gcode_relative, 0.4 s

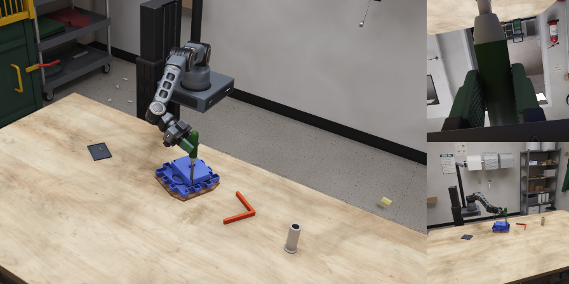R 426 -599 976, 91 0 -42, 0 100 0, 30. Base. Camera 1179 -1848 1964, -39 74 -55, 85 51 8

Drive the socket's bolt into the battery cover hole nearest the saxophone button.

G91 G1 X-0.6 Y-0.6 Z-8.5 A0.0 B0.0 C0.0 S0.0
